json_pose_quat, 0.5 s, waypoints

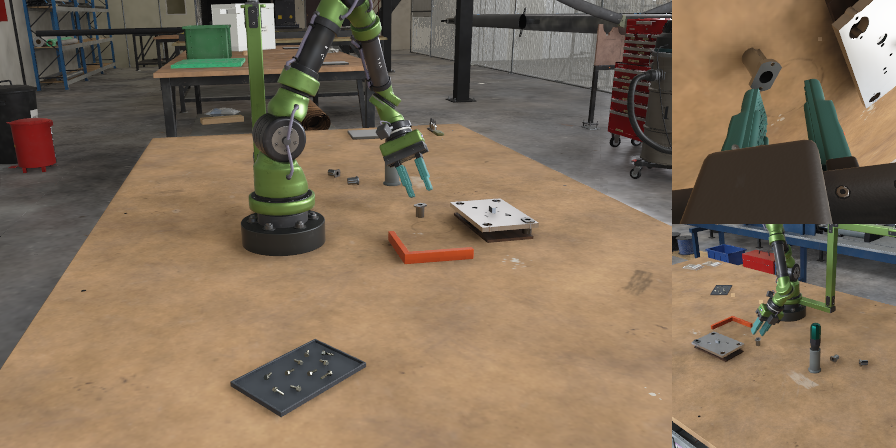R 312 102 825, 25 -47 -84, 87 -28 41, 31. Camera -70 -1216 1199, 14 94 -32, 99 -15 -2
{"arm": {"position": [0.312, 0.102, 0.825], "rotation": [0.278, 0.798, 0.534, -0.028], "gripper": 0.031}}

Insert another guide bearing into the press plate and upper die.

{"arm": {"position": [0.313, 0.099, 0.821], "rotation": [0.081, 0.934, 0.349, 0.011]}}
